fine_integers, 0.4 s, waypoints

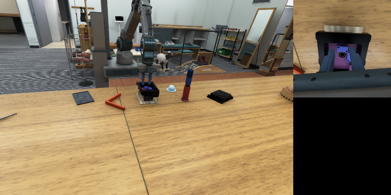R 102 -508 97, -1 0 -100, 100 6 -1, 32. Base. Camera -177 -1334 458, 29 83 -47, 95 -30 6
10227,-50769,9703,-21489,-22822,104,3153,0,0,0

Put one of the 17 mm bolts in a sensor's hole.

10279,-50727,12169,-21484,-22822,96,3153,-4,-1,0
